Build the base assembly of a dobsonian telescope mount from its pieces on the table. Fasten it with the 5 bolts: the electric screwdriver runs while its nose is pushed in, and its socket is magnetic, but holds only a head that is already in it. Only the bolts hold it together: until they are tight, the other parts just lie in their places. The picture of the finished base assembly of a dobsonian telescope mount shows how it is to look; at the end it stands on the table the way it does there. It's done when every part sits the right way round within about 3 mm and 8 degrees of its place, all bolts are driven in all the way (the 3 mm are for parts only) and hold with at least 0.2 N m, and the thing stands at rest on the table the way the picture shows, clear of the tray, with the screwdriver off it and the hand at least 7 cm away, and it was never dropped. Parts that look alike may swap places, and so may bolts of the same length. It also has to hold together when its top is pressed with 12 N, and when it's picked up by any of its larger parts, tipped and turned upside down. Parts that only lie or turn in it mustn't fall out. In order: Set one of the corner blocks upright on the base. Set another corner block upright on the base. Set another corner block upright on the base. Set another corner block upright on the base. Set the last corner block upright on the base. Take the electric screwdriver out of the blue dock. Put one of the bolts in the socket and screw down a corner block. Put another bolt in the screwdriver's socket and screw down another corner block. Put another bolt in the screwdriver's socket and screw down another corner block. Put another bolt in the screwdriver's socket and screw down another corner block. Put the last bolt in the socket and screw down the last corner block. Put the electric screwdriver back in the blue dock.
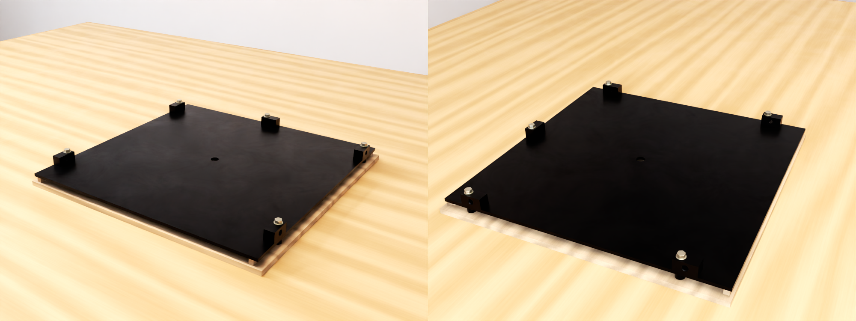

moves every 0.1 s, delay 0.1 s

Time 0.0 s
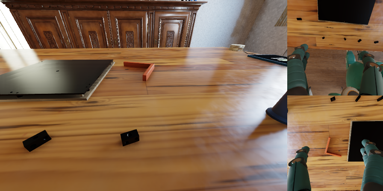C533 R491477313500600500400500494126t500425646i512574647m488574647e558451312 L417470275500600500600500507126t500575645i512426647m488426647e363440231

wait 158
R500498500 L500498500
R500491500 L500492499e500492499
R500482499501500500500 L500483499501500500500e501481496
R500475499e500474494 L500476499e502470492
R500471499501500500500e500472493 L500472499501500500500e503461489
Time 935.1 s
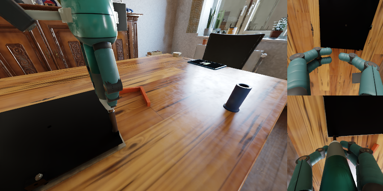C533 R483525292498600503447497585023t500478645i512519646m488517646e558475302 L412501300501600500556500417014t500516630i512485631m488485630e368445240

hold
hold
R500504500
hold
hold
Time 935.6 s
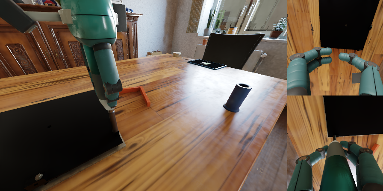C533 R483525292499600503447497585023t500478645i512519646m488517646e558475302 L412501300501600500556500417014t500516630i512485631m488485630e368445240

R501504500
hold
hold
R500504500i500479491
hold
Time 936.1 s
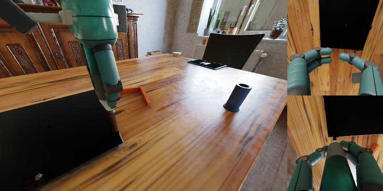C533 R483525292499600503447497585023t500478645i512519646m488517646e558475302 L412501300501600500556500417014t500516630i512485631m488485630e368445240

hold
R501504500
hold
hold
R500504500
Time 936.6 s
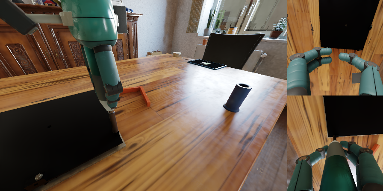C533 R483526292499600503447497585023t500478645i512519646m488517646e558475302 L412501300501600500556500417014t500516630i512485631m488485630e368445240

hold
hold
hold
R501504500
hold
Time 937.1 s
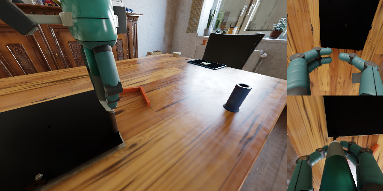C533 R483526292499600503447497585023t500478645i512519646m488518646e558475302 L412501300501600500556500417014t500516630i512485631m488485630e368445240

hold
R500504500
hold
hold
hold
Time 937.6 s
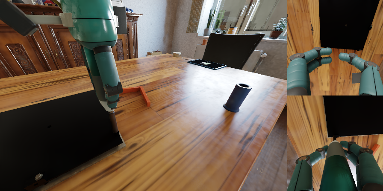C533 R483526292499600503447497585023t500478645i512519646m488518646e558475302 L412501300501600500556500417014t500516630i512485631m488485630e368445240

Re497535492
hold
hold
hold
hold
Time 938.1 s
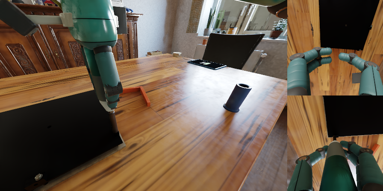C533 R483526292499600503447497585023t500478645i512519646m488518646e557484300 L412501300501600500556500417014t500516630i512485631m488485630e368446240

hold
hold
hold
hold
hold
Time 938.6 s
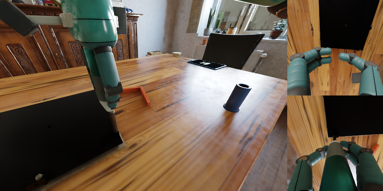C533 R483526292499600503447497585023t500478645i512519646m488518646e557484300 L412501300501600500556500417014t500516630i512485631m488485630e368446240

hold
hold
hold
hold
hold
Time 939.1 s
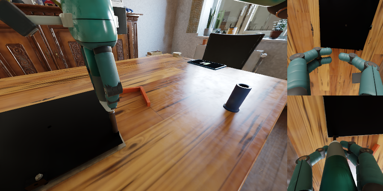C533 R483526292499600503447497585023t500478645i512519646m488518646e557484300 L412501300501600500556500417014t500516630i512485631m488485630e368446240

hold
hold
hold
hold
hold
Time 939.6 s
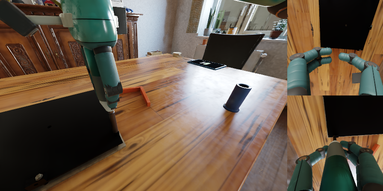C533 R483526292499600503447497585023t500478645i512519646m488518646e556484300 L412501300501600500556500417014t500516630i512485631m488485630e368446240

hold
hold
hold
hold
hold
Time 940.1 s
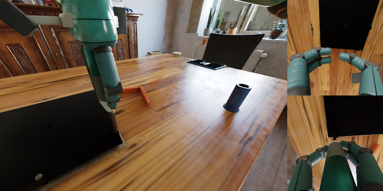C533 R483526292499600503447497585023t500478645i512519646m488518646e556484300 L412501300501600500556500417014t500516630i512485631m488485630e368446240

hold
hold
hold
hold
hold
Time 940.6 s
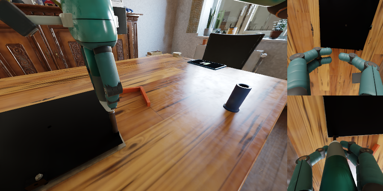C533 R483526292499600503447497585023t500478645i512519646m488518646e556484300 L412501300501600500556500417014t500516630i512485631m488485630e368446240

hold
hold
hold
hold
hold
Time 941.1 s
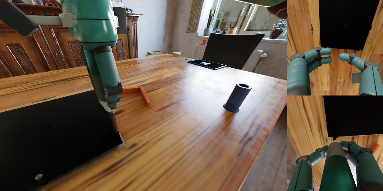C533 R483526292499600503447497585023t500478645i512519646m488518646e556484300 L412501300501600500556500417014t500516630i512485631m488485630e368446240

hold
hold
hold
hold
hold
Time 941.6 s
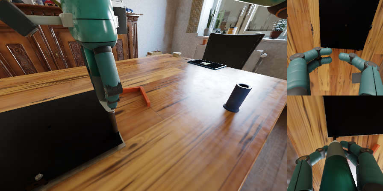C533 R483526292499600503447497585023t500478645i512519646m488518646e556484300 L412501300501600500556500417014t500516630i512485631m488485630e368446240

hold
hold
hold
hold
hold
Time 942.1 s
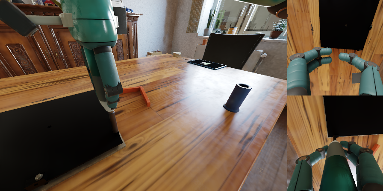C533 R483526292499600503447497585023t500478645i512519646m488518646e556484300 L412501300501600500556500417014t500516630i512485631m488485630e368446240

hold
hold
hold
hold
hold
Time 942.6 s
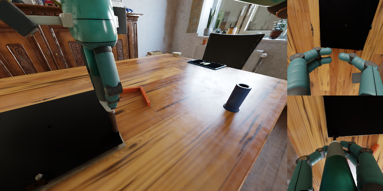C533 R483526292499600503447497585023t500478645i512519646m488518646e556484300 L412501300501600500556500417014t500516630i512485631m488485630e368446240

hold
hold
hold
hold
hold
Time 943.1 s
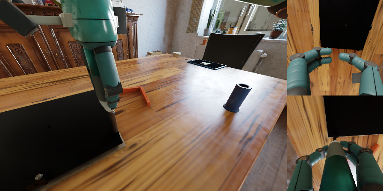C533 R483526292499600503447497585023t500478645i512519646m488518646e556484300 L412501300501600500556500417014t500516630i512485631m488485630e368446240

hold
hold
hold
hold
hold
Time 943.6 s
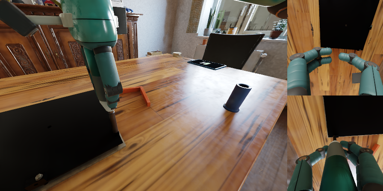C533 R483526292499600503447497585023t500478645i512519646m488518646e556484300 L412501300501600500556500417014t500516630i512485631m488485630e368446240

hold
hold
hold
hold
hold
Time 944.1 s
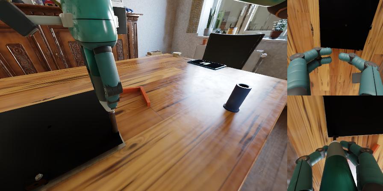C533 R483526292499600503447497585023t500478645i512519646m488518646e556484300 L412501300501600500556500417014t500516630i512485631m488485630e368446240

hold
hold
hold
hold
hold
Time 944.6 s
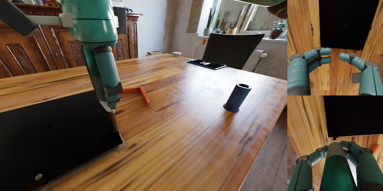C533 R483526292499600503447497585023t500478645i512519646m488518646e556484300 L412501300501600500556500417014t500516630i512485631m488485630e368446240

hold
hold
hold
hold
hold
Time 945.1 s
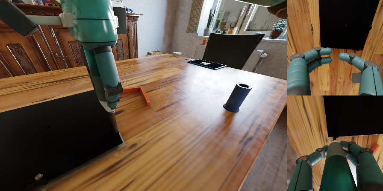C533 R483526292499600503447497585023t500478645i512519646m488518646e556484300 L412501300501600500556500417014t500516630i512485631m488485630e368446240

hold
hold
hold
hold
hold
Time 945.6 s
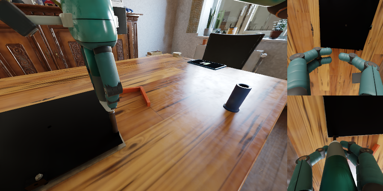C533 R483526292499600503447497585023t500478645i512519646m488518646e556484300 L412501300501600500556500417014t500516630i512485631m488485630e368446240

hold
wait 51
R500503500e501498501
R500501500e502493502
R500498500e502490503
R501494500e502486503
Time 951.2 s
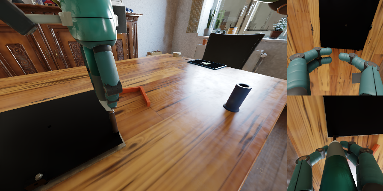C533 R483526292499600503447497585023t500478645i512519646m488518646e557482300 L412501300501600500556500417014t500516630i512485631m488485630e368445240

R502488500e503480504
R504479501e505474505
R512474504
R521474507e521473502
R531475510e533470500
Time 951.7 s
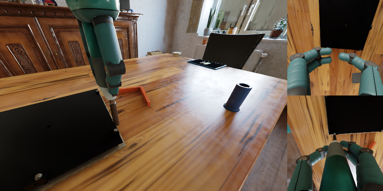C533 R486517293499600503447497585024t500478645i512520646m488518646e560472302 L412500300501600500556500417014t500516630i512485631m488485630e368445240

R538478512
R544482514
R545483515
R546485515
R547486515
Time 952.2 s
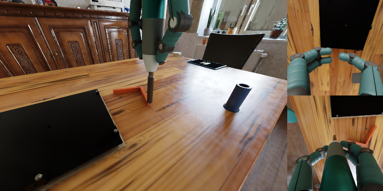C533 R507506300498600503447497585024t500478645i512520646m488518646e581462300 L412501300501600500556500417014t500516630i512485631m488485630e368445240

R548488514
R548489514e542490479
R547492514
R546493515
R546494516
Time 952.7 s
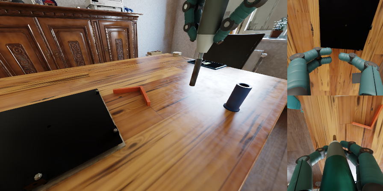C533 R533500308498600503447497585023t500478645i512520646m488518646e605457289 L412500300501600500556500417014t500516630i512485631m488485630e368445240

R546497516
R545499515
R546499514
R546501514
R544503515
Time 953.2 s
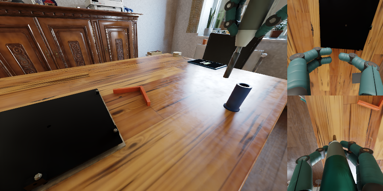C533 R559499316498600502447497585023t500478645i512520646m488518646e621455275 L412500300501600500556500417014t500516630i512485631m488485630e368445240

R540503513e513493481
R533503510
R523501507
R514501504
R506500502
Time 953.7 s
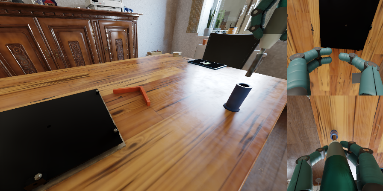C533 R577501322498600502447497585023t500478645i512520646m488518646e628453266 L412500300501600500556500417014t500516630i512485631m488485630e368445240

hold
hold
hold
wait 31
R500500500
R500502500
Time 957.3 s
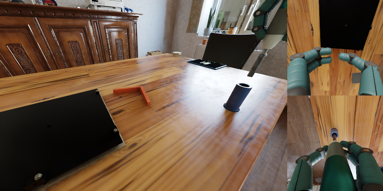C533 R580501323499600503447497585023t500478645i512520646m488518646e628453265 L412500300501600500556500417014t500516630i512485631m488485630e368445240

R501507500
R501512500
R501518501
R501524501
R501529500
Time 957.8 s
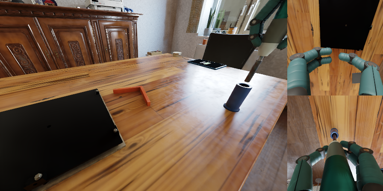C533 R580507324499600503447497585023t500478645i512520646m488518646e629455265 L412500300501600500556500417014t500516630i512485631m488485630e368445240

R500530500
R499530500
R499528500
R500523500
R500518500
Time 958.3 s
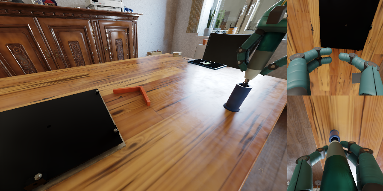C533 R580524324499600502447497585023t500478645i512520646m488518646e629461265 L412500300501600500556500417014t500516630i512485631m488485630e368445240

R500512500
R500506500
R500503500
R500502500m500485495
hold
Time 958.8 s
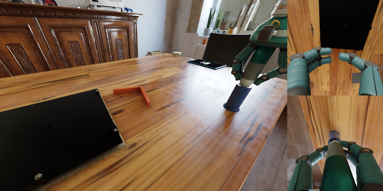C533 R580530324499600503447497585023t500478645i512520646m488518646e629464265 L412500300501600500556500417014t500516630i512485631m488485630e368445240

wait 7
Rt500522491i500480492m500486495
R500501501t500511497i500490497m500493498
Rt500499500i500500501m500501500
Rt500499500i500502500m500502500
Rt500498500i500503500m500503500
Rt500497500i500504500m500504500
Rt500492500i500509500m500512500
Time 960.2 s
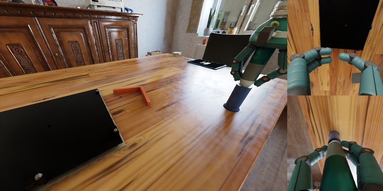C533 R580530324499600503447497585029t500475645i512522647m488520647e629464265 L412500300501600500556500417014t500516630i512485631m488485630e368445240

Rt500481500i500516500m500519500
Rt500477500i500522500m500524500
Rt500484500i500518500
hold
hold
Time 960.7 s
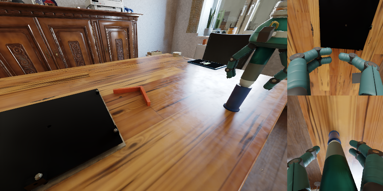C533 R580530324499600503447497585076t500452646i512545647m488545647e629464265 L412500300501600500556500417014t500516630i512485631m488485630e368445240

R501501499
R500497499m500501500
R500491499
R500480500
R500469500e500484499
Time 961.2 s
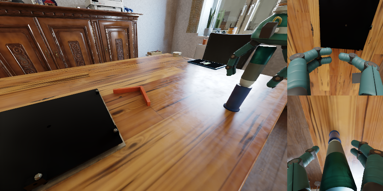C533 R580529324499600503447497585079t500451646i512547647m488547647e629463265 L412500300501600500556500417014t500516630i512485631m488485630e368445240

R499459499
R499451499
R500452500
R501457500
R500468500
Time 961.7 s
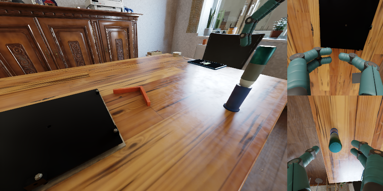C533 R580504324499600503447497585080t500451646i512548647m488547647e629454265 L412500300501600500556500417014t500516630i512485631m488485630e368445240

R500478501
R500489501
R500496500
hold
hold
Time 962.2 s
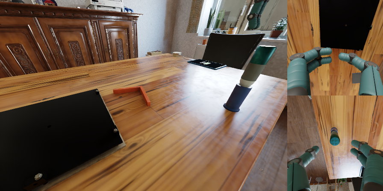C533 R580496323499600503447497585080t500451646i512548647m488547647e628452266 L412500300501600500556500417014t500516630i512485631m488485630e368445240

hold
hold
hold
hold
hold
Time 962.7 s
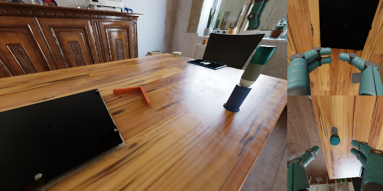C533 R580496323499600503447497585080t500451646i512548647m488547647e628452266 L412500300501600500556500417014t500516630i512485631m488485630e368445240

hold
hold
hold
hold
hold
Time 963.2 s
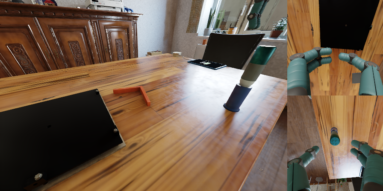C533 R580496323499600503447497585080t500451646i512548647m488547647e628452266 L412500300501600500556500417014t500516630i512485631m488485630e368445240

done
